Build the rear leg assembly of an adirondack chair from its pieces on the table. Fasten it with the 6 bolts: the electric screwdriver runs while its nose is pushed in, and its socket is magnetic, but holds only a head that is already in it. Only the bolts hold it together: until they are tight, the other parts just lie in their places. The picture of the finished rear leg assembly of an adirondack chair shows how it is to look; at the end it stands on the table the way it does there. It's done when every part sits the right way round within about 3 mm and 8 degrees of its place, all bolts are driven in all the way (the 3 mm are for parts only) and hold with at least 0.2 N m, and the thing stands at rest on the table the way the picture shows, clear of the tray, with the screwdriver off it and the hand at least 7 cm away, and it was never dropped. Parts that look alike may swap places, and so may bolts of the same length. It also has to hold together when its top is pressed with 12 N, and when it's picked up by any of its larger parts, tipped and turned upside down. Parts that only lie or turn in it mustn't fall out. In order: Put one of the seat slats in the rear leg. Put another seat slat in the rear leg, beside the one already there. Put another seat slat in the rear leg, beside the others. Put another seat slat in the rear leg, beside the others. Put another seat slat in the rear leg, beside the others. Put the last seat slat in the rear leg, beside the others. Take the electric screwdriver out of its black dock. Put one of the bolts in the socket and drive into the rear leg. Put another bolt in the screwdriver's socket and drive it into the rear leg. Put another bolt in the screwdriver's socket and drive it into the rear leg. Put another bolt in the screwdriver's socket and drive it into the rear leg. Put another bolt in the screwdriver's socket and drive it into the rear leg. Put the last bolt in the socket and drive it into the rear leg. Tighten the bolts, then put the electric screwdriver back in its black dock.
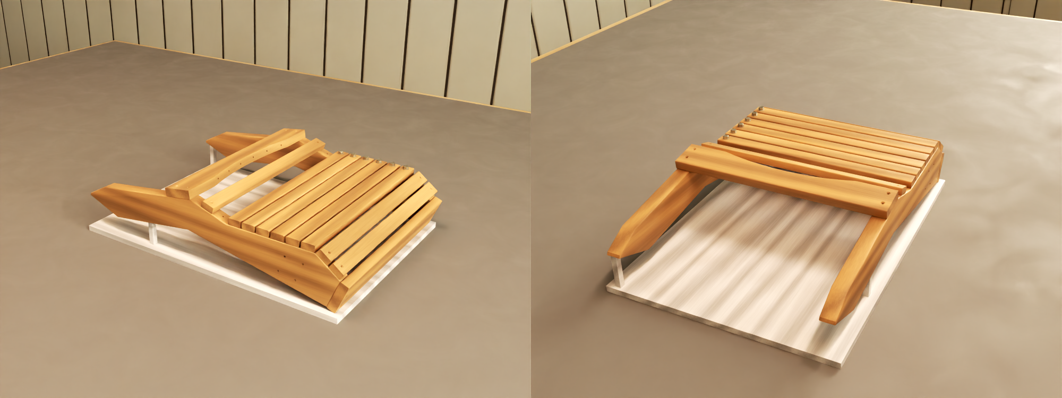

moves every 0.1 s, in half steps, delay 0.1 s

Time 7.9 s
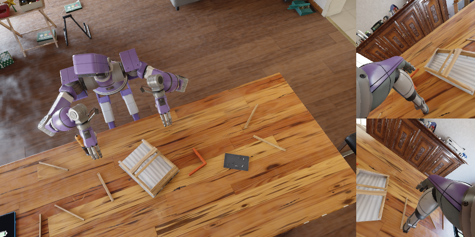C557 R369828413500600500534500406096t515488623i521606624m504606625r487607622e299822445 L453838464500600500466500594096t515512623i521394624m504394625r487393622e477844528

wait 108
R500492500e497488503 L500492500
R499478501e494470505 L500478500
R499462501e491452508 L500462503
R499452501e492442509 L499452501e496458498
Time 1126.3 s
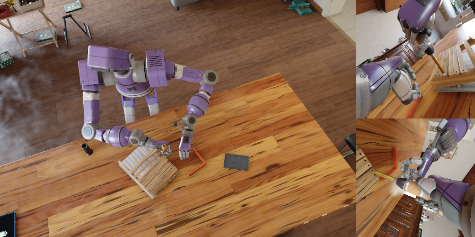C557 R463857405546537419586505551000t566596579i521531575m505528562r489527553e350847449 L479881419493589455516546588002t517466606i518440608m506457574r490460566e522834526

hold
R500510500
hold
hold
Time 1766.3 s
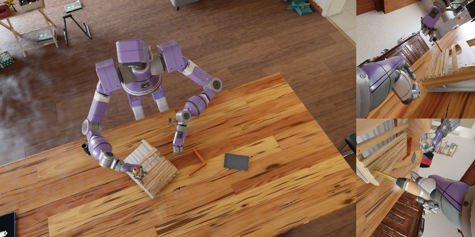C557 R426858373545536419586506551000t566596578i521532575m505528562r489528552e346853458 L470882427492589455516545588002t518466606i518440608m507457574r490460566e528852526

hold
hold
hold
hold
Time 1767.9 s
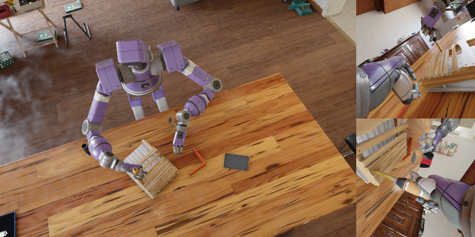C557 R426858373545536419586506551000t566596578i521532575m505528562r489528552e346853458 L470882427492589455516545588002t518466606i518440608m507457574r490460566e528852526

hold
hold
hold
hold
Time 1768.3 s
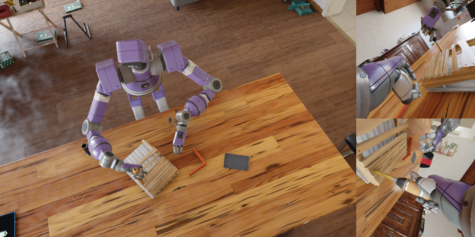C557 R426858373545536419586506551000t566596578i521532575m505528562r489528552e346853458 L470882427492589455516545588002t518466606i518440608m507457574r490460566e528852526

hold
hold
hold
hold
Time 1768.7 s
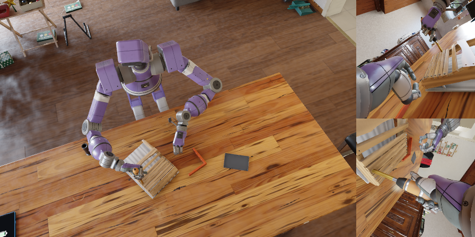C557 R426858373545536419586506551000t566596578i521532575m505528562r489528552e346853458 L470882427492589455516545588002t518466606i518440608m507457574r490460566e528852526

hold
hold
hold
hold
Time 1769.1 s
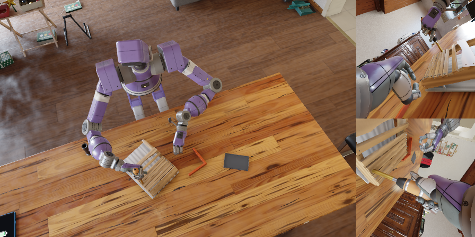C557 R426858373545536419586506551000t566596578i521532575m505528562r489528552e346853458 L470882427492589455516545588002t518466606i518440608m507457574r490460566e528852526

hold
hold
hold
hold
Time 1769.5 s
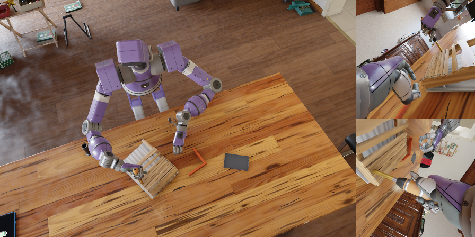C557 R426858373545536419586506551000t566596578i521532575m505528562r489528552e346853458 L470882427492589455516545588002t518466606i518440608m507457574r490460566e528852526

hold
hold
hold
hold
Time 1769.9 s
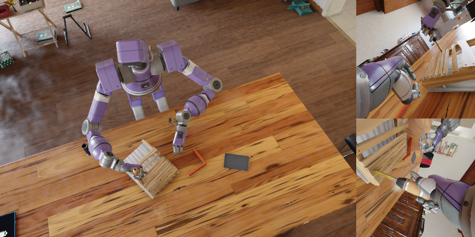C557 R426858373545536419586506551000t566596578i521532575m505528562r489528552e346853458 L470882427492589455516545588002t518466606i518440608m507457574r490460566e528852526

hold
hold
hold
hold
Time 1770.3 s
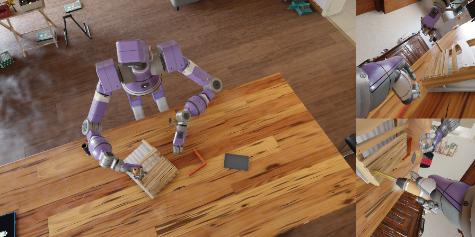C557 R426858373545536419586506551000t566596578i521532575m505528562r489528552e346853458 L470882427492589455516545588002t518466606i518440608m507457574r490460566e528852526

hold
hold
hold
hold
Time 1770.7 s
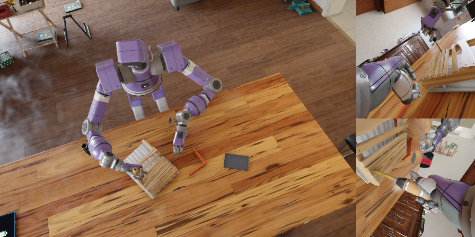C557 R426858373545536419586506551000t566596578i521532575m505528562r489528552e346853458 L470882427492589455516545588002t518466606i518440608m507457574r490460566e528852526

hold
hold
hold
hold
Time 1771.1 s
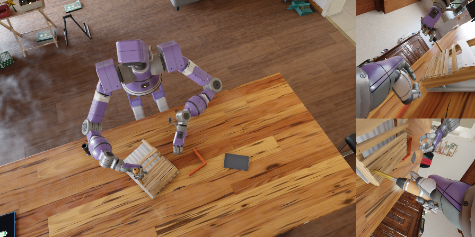C557 R426858373545536419586506551000t566596578i521532575m505528562r489528552e346853458 L470882427492589455516545588002t518466606i518440608m507457574r490460566e528852526

hold
hold
hold
hold
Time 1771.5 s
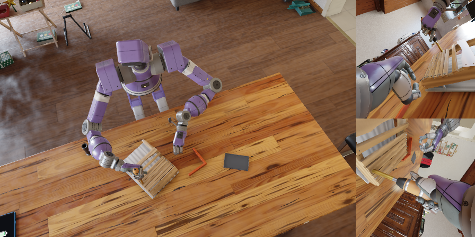C557 R426858373545536419586506551000t566596578i521532575m505528562r489528552e346853458 L470882427492589455516545588002t518466606i518440608m507457574r490460566e528852526

hold
hold
hold
hold
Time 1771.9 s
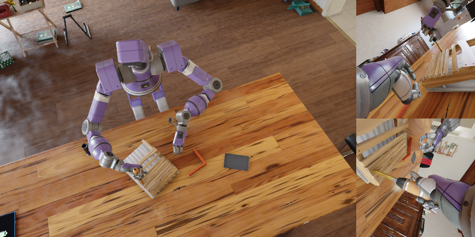C557 R426858373545536419586506551000t566596578i521532575m505528562r489528552e346853458 L470882427492589455516545588002t518466606i518440608m507457574r490460566e528852526

hold
hold
hold
hold
